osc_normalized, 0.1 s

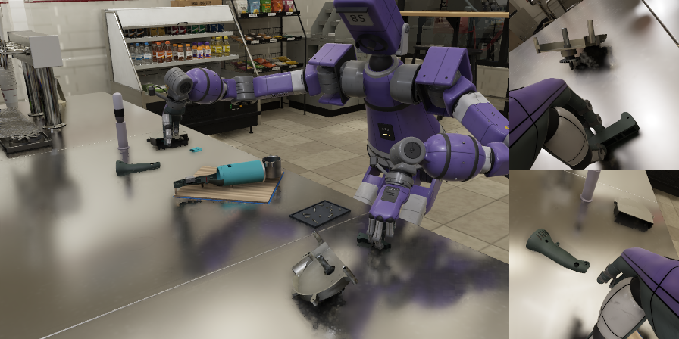R 529 -551 121, 26 9 -96, -55 -80 -23, 71, tips 15 -12 123, 15 104 124, 6 43 74, -10 40 66. L 546 230 15, -1 0 -100, -100 -8 1, 9, tips 15 -35 124, 25 -58 126, 6 -59 125, -10 -43 55. Base. Camera 1498 651 572, -72 -61 -34, -64 77 -2

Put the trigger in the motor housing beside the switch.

[0.000, 0.000, 0.000, 0.000, 0.000, 0.000, -0.48, 0.000, 0.000, 0.000, 0.000, 0.000, 0.000, 0.000, 0.000, 0.000, 0.000, 0.000, 0.000, 0.000, 0.000, 0.000, 0.000, 0.000, 0.000, 1.00, 0.000, 0.000, 0.000, 0.000, 0.000, 0.000, 0.000, 0.000, 0.000, 0.000, 0.000, 0.000, 0.000, 0.000, 0.000]
